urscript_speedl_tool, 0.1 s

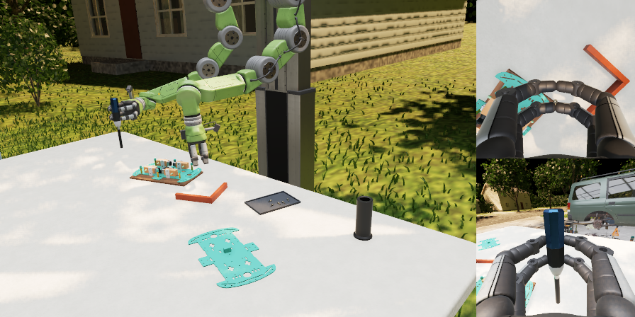R -495 328 1531, -27 1 -96, -96 2 27, 21, tips 18 -19 145, 18 18 144, -18 18 145, -18 -18 145. L -159 478 1310, 7 100 -2, 25 -4 -97, 0, tips 18 6 129, 18 -6 129, -18 -7 129, -18 7 129. Base. Camera 550, -2 33 94, 100 5 0

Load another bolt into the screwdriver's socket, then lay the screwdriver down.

speedl(in_tool([0.000, 0.000, 0.000, 0.00, 0.00, 0.00]), a=5) # right
rq_move(243) # right
set_thumb([0.000, 0.000, 0.000]) # right
set_index([0.000, 0.000, 0.000]) # right
set_middle([0.000, 0.000, 0.000]) # right
set_ring([0.000, 0.000, 0.000]) # right
speedl(in_tool([-0.072, -0.093, -0.021, 0.01, 0.09, 1.12]), a=5) # left
rq_move(255) # left
set_thumb([0.000, 0.000, 0.000]) # left
set_index([0.000, 0.000, 0.000]) # left
set_middle([0.000, 0.000, 0.000]) # left
set_ring([0.000, 0.000, 0.000]) # left
set_base([0.000, 0.000, 0.00])
